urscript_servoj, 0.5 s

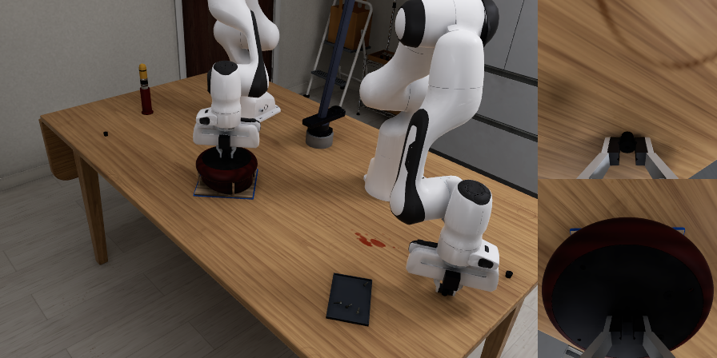R joints 28 19 16 133 -10 29 7, 430 4 104, 1 0 -100, -70 71 -1, 11. L joints -45 26 -7 142 12 13 -33, 329 735 19, 0 1 -100, -50 87 0, 15. Camera 1236 1090 859, -57 -63 -53, -75 66 3
servoj([0.4882, 0.3272, 0.2726, 2.3250, -0.1830, 0.5145, 0.1308]) # right
rq_move(219) # right
servoj([-0.7906, 0.4504, -0.1139, 2.4778, 0.2152, 0.2212, -0.5777]) # left
rq_move(207) # left

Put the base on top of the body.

servoj([0.4877, 0.3247, 0.2732, 2.3254, -0.1823, 0.5165, 0.1299]) # right
rq_move(171) # right
rq_move(222) # left
